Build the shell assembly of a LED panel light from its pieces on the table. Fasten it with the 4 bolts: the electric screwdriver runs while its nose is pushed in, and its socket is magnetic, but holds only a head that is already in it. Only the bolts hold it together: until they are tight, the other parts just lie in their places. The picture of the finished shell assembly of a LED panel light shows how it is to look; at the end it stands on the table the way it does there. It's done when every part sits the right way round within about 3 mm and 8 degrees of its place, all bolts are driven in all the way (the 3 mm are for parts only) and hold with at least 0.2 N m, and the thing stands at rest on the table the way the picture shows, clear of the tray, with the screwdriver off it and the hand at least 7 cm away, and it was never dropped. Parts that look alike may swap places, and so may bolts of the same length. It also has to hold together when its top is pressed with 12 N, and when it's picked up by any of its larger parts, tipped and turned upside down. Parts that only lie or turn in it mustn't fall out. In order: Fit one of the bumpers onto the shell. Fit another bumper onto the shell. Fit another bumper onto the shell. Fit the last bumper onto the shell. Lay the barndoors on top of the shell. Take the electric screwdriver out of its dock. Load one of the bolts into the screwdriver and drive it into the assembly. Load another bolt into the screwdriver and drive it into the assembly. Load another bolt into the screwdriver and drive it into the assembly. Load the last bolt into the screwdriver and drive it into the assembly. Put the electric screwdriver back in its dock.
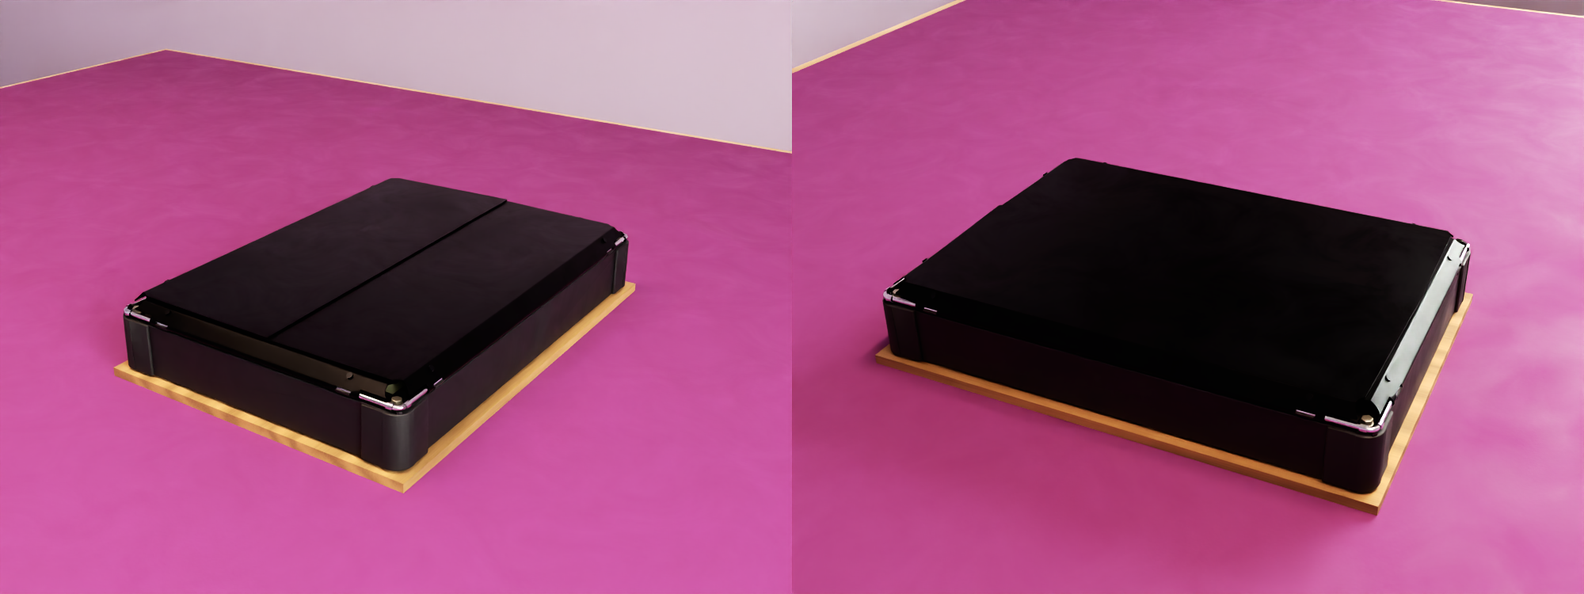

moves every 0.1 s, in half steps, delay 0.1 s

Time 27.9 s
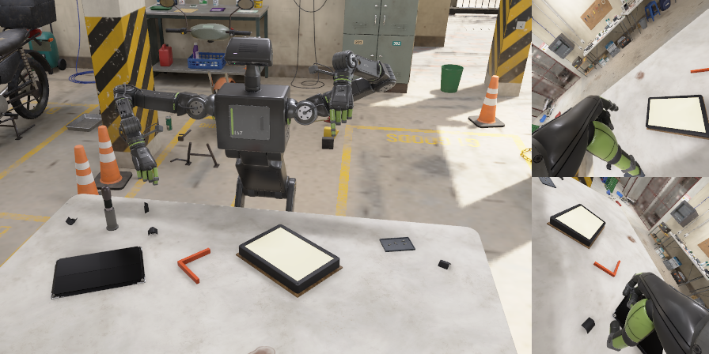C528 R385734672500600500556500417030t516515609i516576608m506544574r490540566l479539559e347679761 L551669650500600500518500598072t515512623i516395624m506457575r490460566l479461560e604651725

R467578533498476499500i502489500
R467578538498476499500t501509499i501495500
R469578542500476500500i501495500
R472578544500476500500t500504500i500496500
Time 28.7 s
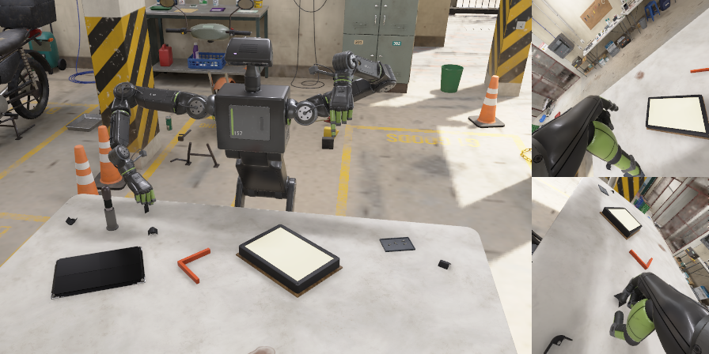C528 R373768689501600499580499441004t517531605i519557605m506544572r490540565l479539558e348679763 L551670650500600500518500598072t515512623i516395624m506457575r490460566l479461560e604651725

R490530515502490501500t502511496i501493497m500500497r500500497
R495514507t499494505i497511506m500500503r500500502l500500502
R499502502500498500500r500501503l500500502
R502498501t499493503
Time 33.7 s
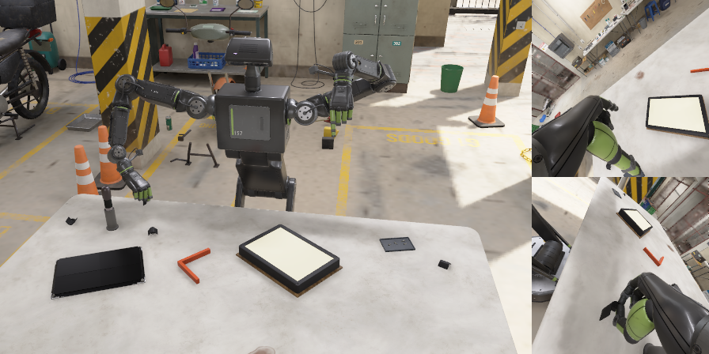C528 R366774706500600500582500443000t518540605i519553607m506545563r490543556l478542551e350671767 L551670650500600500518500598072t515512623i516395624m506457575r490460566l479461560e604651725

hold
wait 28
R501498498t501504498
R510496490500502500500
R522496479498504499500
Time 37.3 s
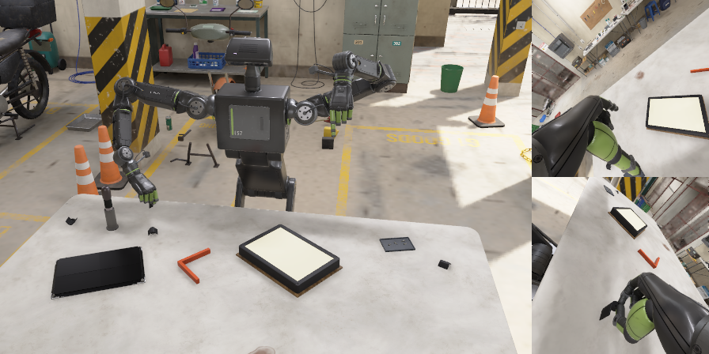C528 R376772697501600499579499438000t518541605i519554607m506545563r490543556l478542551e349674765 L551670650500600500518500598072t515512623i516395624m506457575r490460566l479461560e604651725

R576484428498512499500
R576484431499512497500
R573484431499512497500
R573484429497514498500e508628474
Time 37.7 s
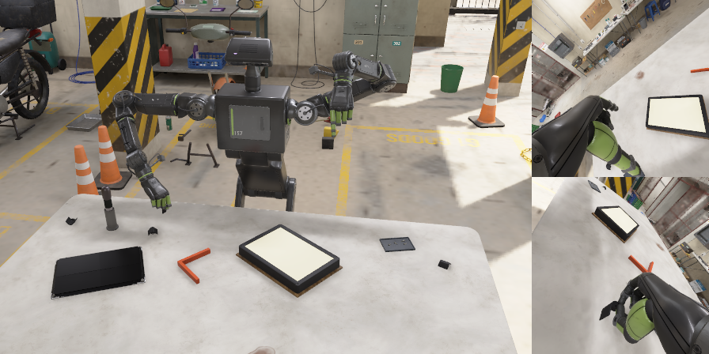C528 R392769682503600499573498432000t518541605i519554607m506545563r490543556l478542551e347686760 L551670650500600500518500598072t515512623i516395624m506457575r490460566l479461560e604651725

R573484429496514499500
R571486432498514499500
R572484430498512499500
R573490429498512499500
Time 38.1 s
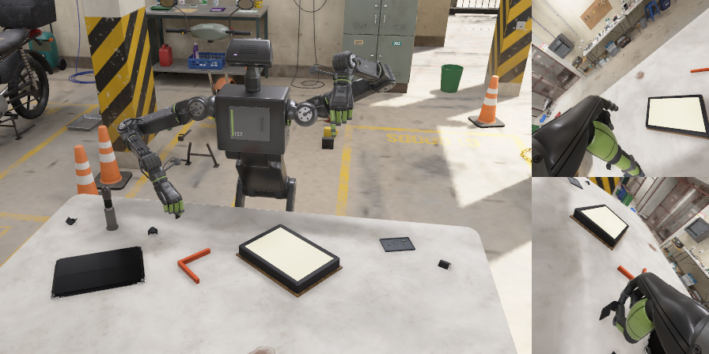C528 R408766666504600497566496425000t518541605i519554607m506545563r490543556l478542551e350714751 L551669650500600500518500598072t515512623i516395624m506457575r490460566l479461560e604652725

R575490430498512499500
R575490433498512499500
R575488433497512498500
R574488434497512498500
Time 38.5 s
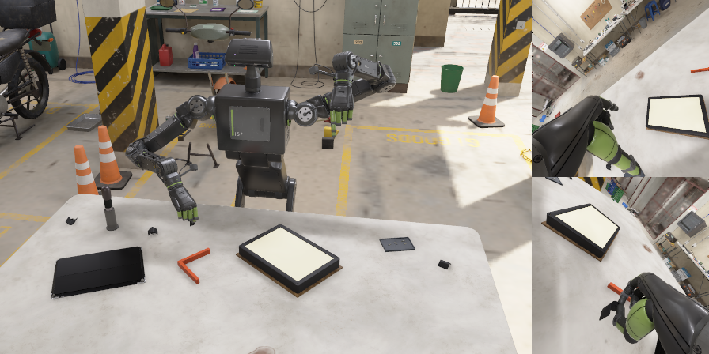C528 R424764651504600496559494420000t518541605i519554607m506545563r490543556l478542551e361731733 L551670650500600500518500598072t515512623i516395624m506457575r490460566l479461560e604652725

R574488434498512499500
R574486437498512499500
R573486436496512499500
R571486435496512499500
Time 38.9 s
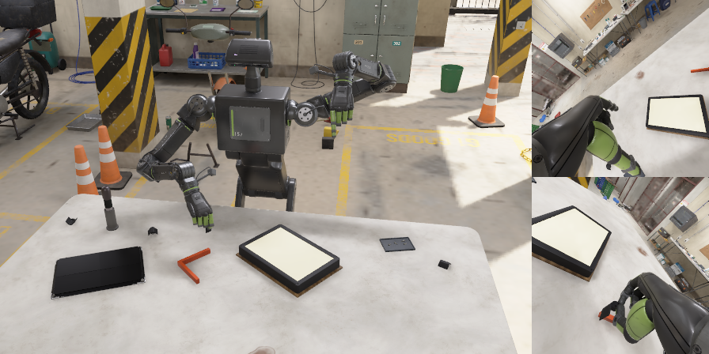C528 R440762636505600495552493415000t518541605i519553607m506545563r490543556l478542551e375739715 L551670650500600500518500598072t515512623i516395624m506457575r490460566l479461560e604652725

R574486434497512498500
R574488437497512498500
R572488438498512499500
R565486440498512499500
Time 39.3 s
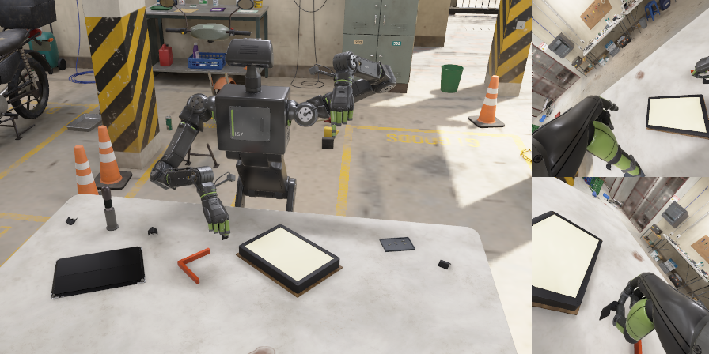C528 R457760622505600493544491411000t518541605i519553607m506545563r490543556l478542551e391740700 L552670650500600500518500598072t515512623i516395624m506457575r490460566l479461560e604652725

R549488453497508498500
R529492471497506498500
R512494486
hold
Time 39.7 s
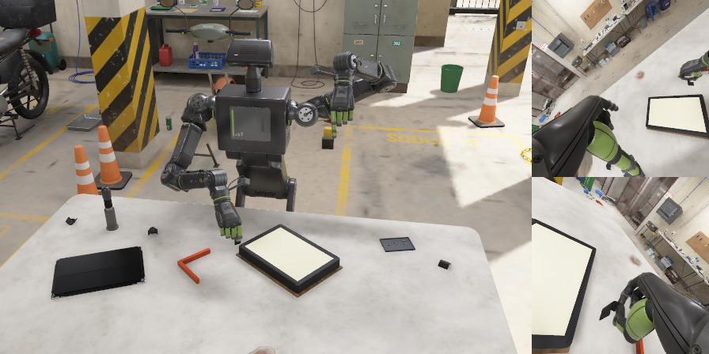C528 R466758612506600492539490408000t518541605i519553607m506545563r490543556l478542551e403738691 L552670650500600500518500598072t515512623i516395624m506457575r490460566l479461560e604651725

hold
hold
R499500502
B500501501
Rt502504498 B501507504
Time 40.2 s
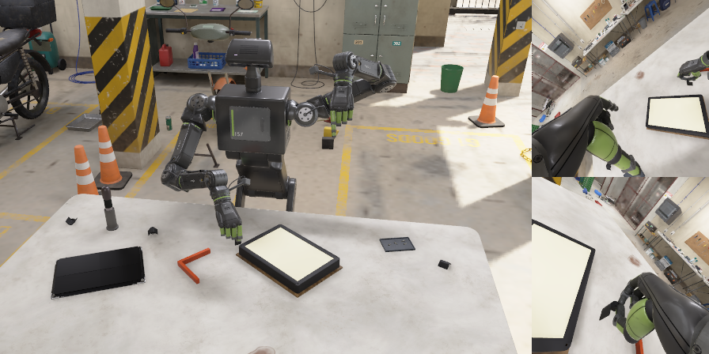C528 R466758612506599492538490408000t518541605i519553607m506545563r490543556l478542551e404737691 L551670650500600500518500598072t515512623i516395624m506457575r490460566l479461560e604651725

B502517509
B502527516
B503537521
B504545526
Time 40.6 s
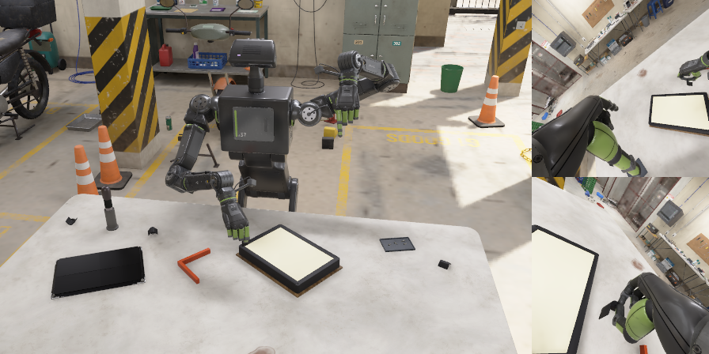C528 R475758610507599492541490409000t519541605i519553607m506545563r490543556l478542551e412738687 L559669650501600500515500599072t515512623i516395624m506457575r490460566l479461560e610652726

B504550529
B504554532
B504556532
B504555532
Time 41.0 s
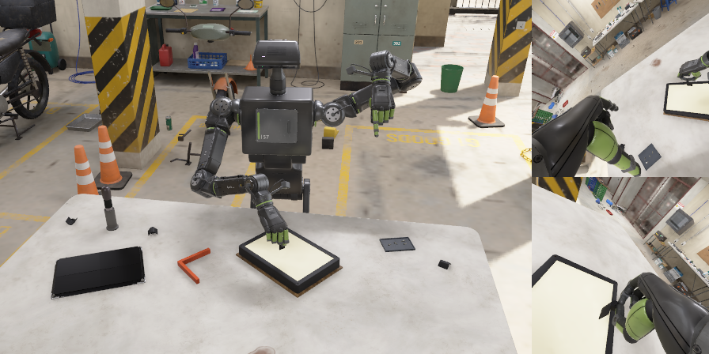C528 R509758605507599492549490413000t519541605i519553607m506545563r490543556l478542551e438738676 L589670652500600500507500600072t515512623i516395624m506457575r490460566l479461560e633652733

B503553530
B503548528
B503541524
B503533520
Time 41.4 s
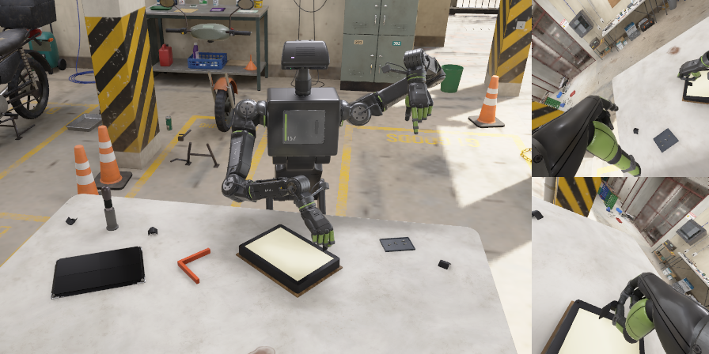C528 R544758603507599493556490418000t519541605i519553607m506545563r490543556l478542551e467738668 L621670657500600500497500600072t515512623i516395624m506457575r490460566l479461560e656651741

B502523513
B501513507
hold
hold
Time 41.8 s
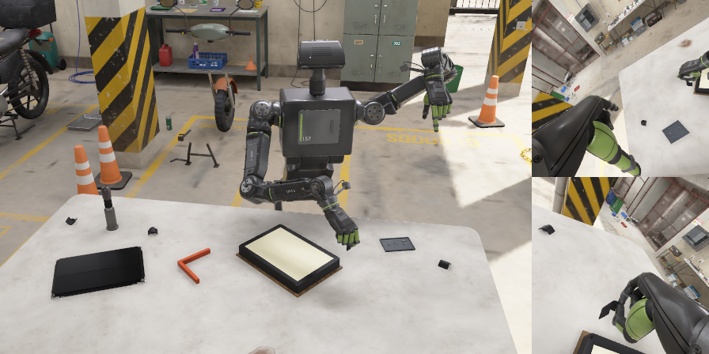C528 R561758603507599493560490420000t519541605i519553607m506545563r490543556l478542551e481738665 L635670660500600500493500600072t515512623i516395624m506457575r490460566l479461560e666651746

Rt500504499
hold
hold
Rt501504498i500495498
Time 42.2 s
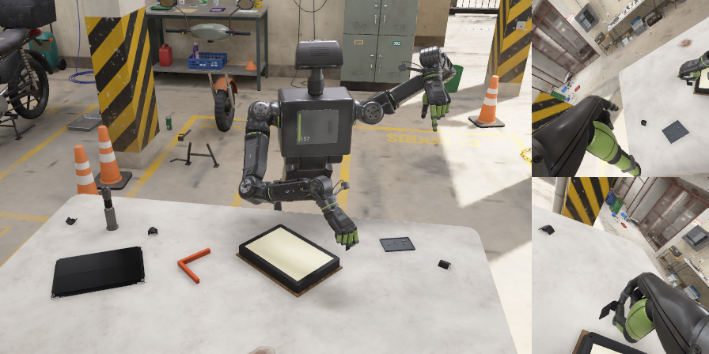C528 R560758603508599493560490420000t519541606i519553607m506545563r490543556l478542551e481738664 L634670660500600500493500600072t515512623i516395624m506457575r490460566l479461560e666651746

hold
hold
hold
hold
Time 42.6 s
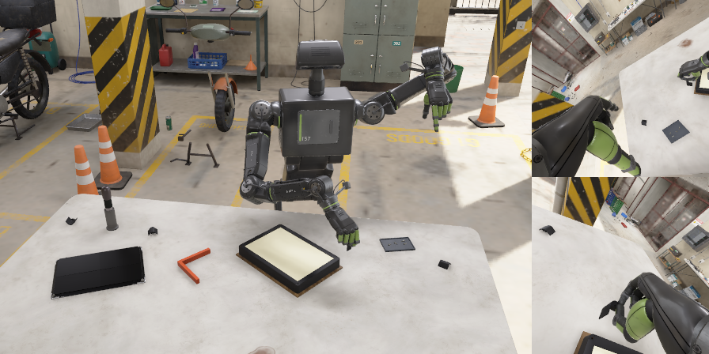C528 R561758603508599493560490420000t519541606i519553608m506545563r490543556l478542551e481738664 L634670660500600500493500600072t515512623i516395624m506457575r490460566l479461560e666651746

hold
R502504501
R504514501
R509530501500498500500
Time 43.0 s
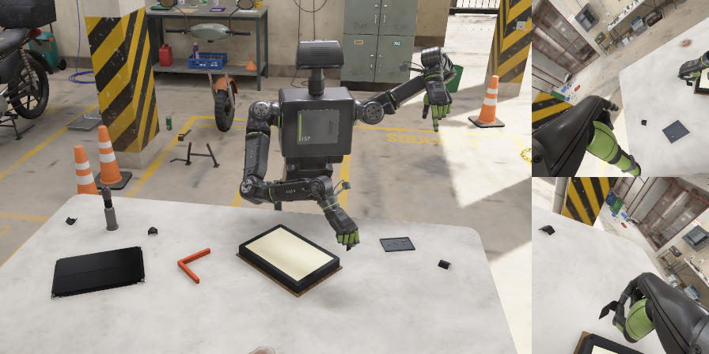C528 R561758603508599493560490420000t519541606i519553608m506545563r490543556l478542551e481738664 L634670660500600500493500600072t515512623i516395624m506457575r490460566l479461560e666651746

R514544500
R514544500
R511534502500498500500
R505518503
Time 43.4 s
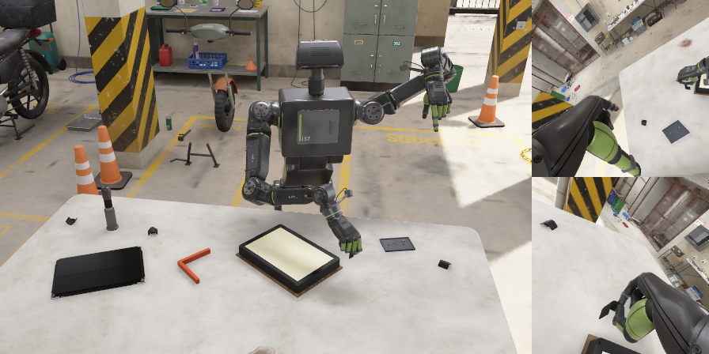C528 R564767603508600494560490421000t519541606i519553608m506545563r490543556l478542551e484740666 L634670660500600500493500600072t515512623i516395624m506457575r490460566l479461560e666651746

hold
R497498501
hold
hold
hold
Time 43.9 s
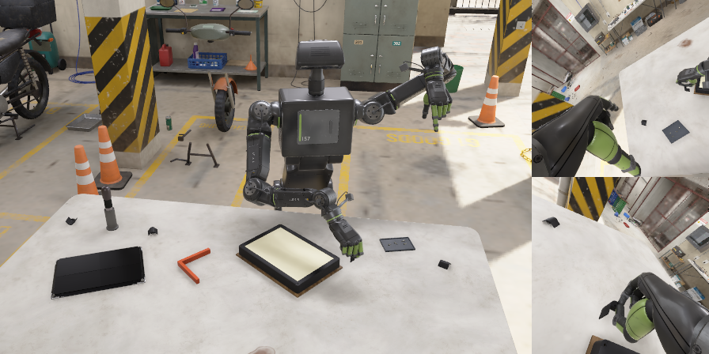C528 R565769603508600494561490421000t519541606i519553608m506545563r490543556l478542551e484741667 L634670660500600500493500600072t515512623i516395624m506457575r490460566l479461560e666651746

R490506500
R474524502
R465534505498502499500
R468530507
R476520510
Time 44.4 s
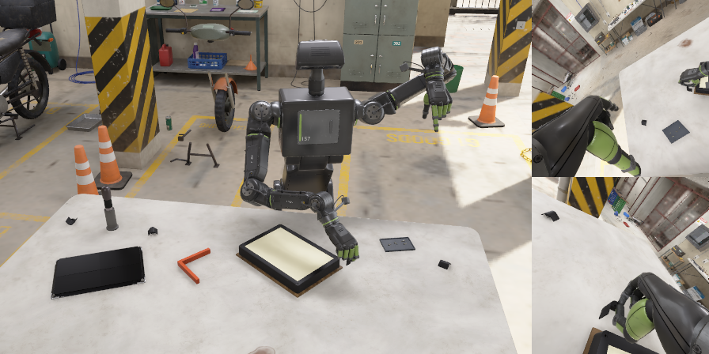C528 R561774603508599493561490421000t519541606i519553608m506545563r490543556l478542551e481743669 L634670660500600500493500600072t515512623i516395624m506457575r490460566l479461560e666651746

R480512511
R483508510
R485502511
R485500511
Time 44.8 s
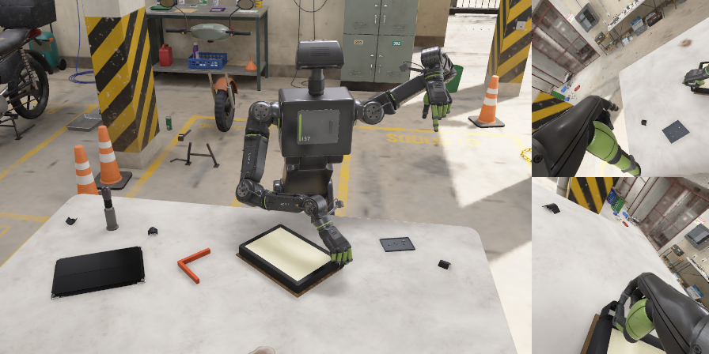C528 R556778605508599493560490421000t519541606i519553608m506545563r490543556l478542551e477745672 L634670660500600500493500600072t515512623i516395624m506457575r490460566l479461560e666651746

R486500510
R490498510
R493498507t500504498
R494500505507500505500t500502499i500497499
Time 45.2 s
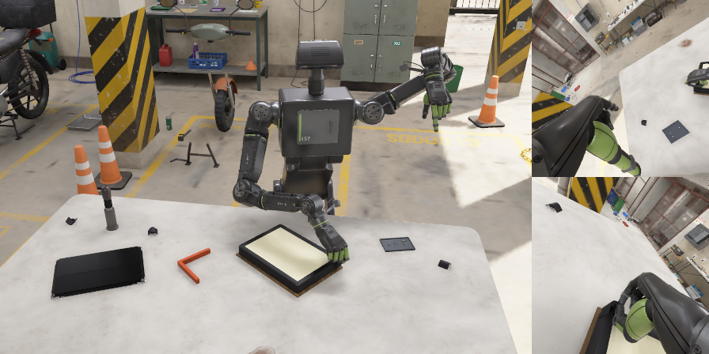C528 R554778607508599493560489421000t519541606i519553608m506545563r490543556l478542551e474746673 L634670660500600500493500600072t515512623i516395624m506457575r490460566l479461560e666651746

R495498507515498513500t500501500i500499500
R498498506521496519500t500498500i500502500
R497500505524494521500t500496500i499504499
R497502505526494522500t500499499i500500499
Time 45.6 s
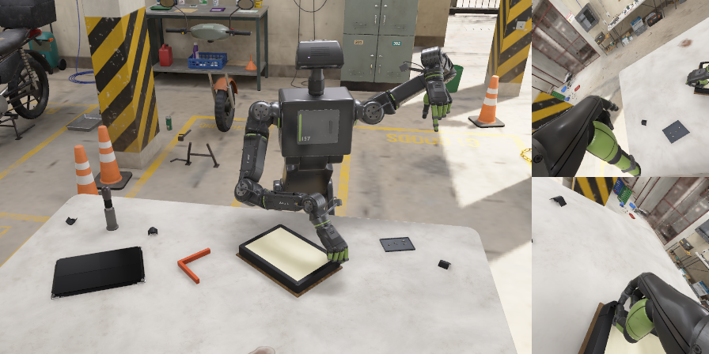C528 R553778608500600503562502421000t519540606i519555608m506545563r490543556l478542551e477743670 L634670660500600500493500600072t515512623i516395624m506457575r490460566l479461560e666651746

R497502505526494522500t500498500i500501500
R497502505526496522500t500493501i499506500m500499503r500499502l500499502
R495502504524496521500i499507499m500499506r500499504l501498503
R495502504523496523500t499491501i499508499m500500506r500499503l501497504
